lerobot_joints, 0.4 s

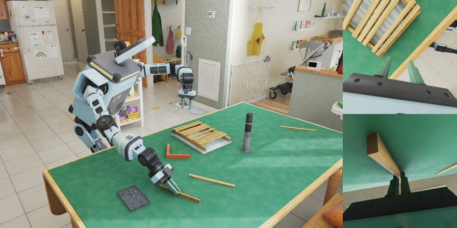R joints 87 41 -47 33 -112 31 -10, 744 -586 16, 76 -13 -64, 18 98 0, 6. L joints 124 32 -93 92 -84 85 -33, 549 137 148, 0 -8 -100, -100 4 0, 44. Torso joints 368. Base. Camera 1091 -1533 804, -34 86 -37, 93 36 0
{"right_j1.pos": 87.3, "right_j2.pos": 41.3, "right_j3.pos": -46.9, "right_j4.pos": 33.0, "right_j5.pos": -111.7, "right_j6.pos": 30.5, "right_j7.pos": -9.5, "right_grip.pos": 6, "left_j1.pos": 123.6, "left_j2.pos": 32.1, "left_j3.pos": -92.6, "left_j4.pos": 91.7, "left_j5.pos": -84.3, "left_j6.pos": 85.5, "left_j7.pos": -33.2, "left_grip.pos": 40, "t1.pos": 368.3, "forward.pos": 0.0, "left.pos": 0.0, "turn_left.pos": 0.0}

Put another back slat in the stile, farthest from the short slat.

{"right_j1.pos": 88.0, "right_j2.pos": 45.1, "right_j3.pos": -48.5, "right_j4.pos": 40.8, "right_j5.pos": -116.0, "right_j6.pos": 34.7, "right_j7.pos": -1.6, "right_grip.pos": 0, "left_j1.pos": 123.1, "left_j2.pos": 32.7, "left_j3.pos": -91.3, "left_j4.pos": 92.6, "left_j5.pos": -82.9, "left_j6.pos": 84.0, "left_j7.pos": -25.4, "left_grip.pos": 44, "t1.pos": 368.3, "forward.pos": 0.1, "left.pos": 0.1, "turn_left.pos": 0.0}
